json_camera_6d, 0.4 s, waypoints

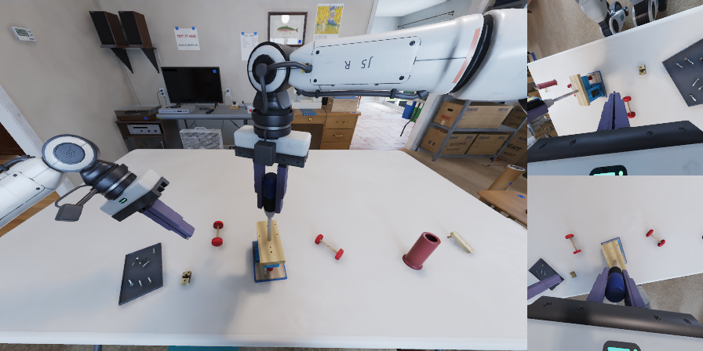R 14 64 394, 0 84 54, 94 19 -30, 30. L -189 138 433, 54 68 49, -84 45 30, 2. Base. Camera 498, 0 -84 -54
{"right": {"position": [0.014, 0.064, 0.394], "rotation": [0.352, -0.505, 0.788, 0.936, 0.192, -0.296], "gripper": 0.030}, "left": {"position": [-0.189, 0.138, 0.433], "rotation": [0.021, 0.575, -0.818, -0.841, 0.453, 0.296], "gripper": 0.002}, "base": [0.000, 0.000, 0.000]}

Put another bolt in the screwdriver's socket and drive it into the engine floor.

{"right": {"position": [0.014, 0.069, 0.398], "rotation": [0.351, -0.504, 0.789, 0.936, 0.186, -0.297], "gripper": 0.000}, "left": {"position": [-0.137, 0.131, 0.441], "rotation": [0.399, 0.228, -0.888, -0.634, 0.768, -0.088], "gripper": 0.000}, "base": [0.000, 0.000, 0.000]}
